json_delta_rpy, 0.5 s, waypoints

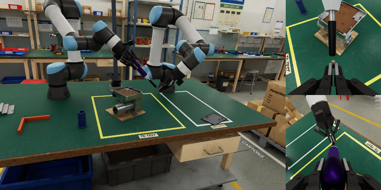R 425 23 309, 32 67 -67, 75 -61 -26, 34. L 492 171 183, -26 -58 -77, -91 42 0, 3. Camera 1445 -292 544, -88 32 -36, 32 95 7

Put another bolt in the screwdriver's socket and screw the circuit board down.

{"right": {"position": {"x": 0.6, "y": 2.6, "z": -1.3}, "rotation": {"roll": 0.2, "pitch": -0.1, "yaw": 0.0}, "grip": 0.28}, "left": {"grip": 0.00}}
